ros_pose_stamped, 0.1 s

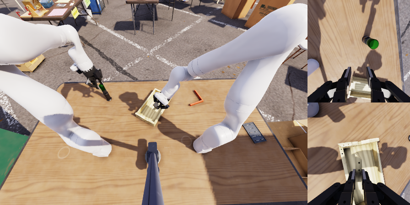R 305 -42 917, 0 36 -93, 67 69 26, 13. L 422 346 1023, 0 -6 -100, 95 -31 2, 36. Camera -90 -2 1573, 54 -2 -84, -3 -100 0
right_pose: {position: {x: 0.3046, y: -0.0416, z: 0.9171}, orientation: {x: -0.354, y: -0.917, z: -0.169, w: 0.065}}
right_gripper: {position: 0.0130}
left_pose: {position: {x: 0.4222, y: 0.3462, z: 1.0233}, orientation: {x: 0.810, y: 0.585, z: -0.019, w: 0.025}}
left_gripper: {position: 0.0364}

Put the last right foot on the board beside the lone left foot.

right_pose: {position: {x: 0.2876, y: -0.0425, z: 0.9056}, orientation: {x: -0.329, y: -0.937, z: -0.109, w: 0.040}}
right_gripper: {position: 0.0004}
left_pose: {position: {x: 0.4217, y: 0.3587, z: 1.0224}, orientation: {x: 0.811, y: 0.585, z: -0.006, w: 0.008}}
